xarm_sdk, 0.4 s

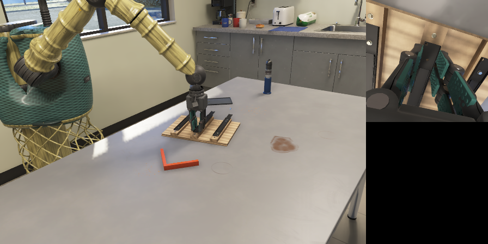R 819 -239 807, 0 0 -100, -96 27 0, 24. Base. Camera 975 -1404 1374, -17 89 -42, 99 16 -6
arm.set_servo_cartesian([819.1, -239.0, 807.1, 179.9, 0.2, -105.4])
arm.set_gripper_position(185)
base.move(0.0, 0.0, 0.0)

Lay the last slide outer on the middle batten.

arm.set_servo_cartesian([819.6, -238.3, 801.2, 179.9, 0.3, -105.4])
arm.set_gripper_position(0)
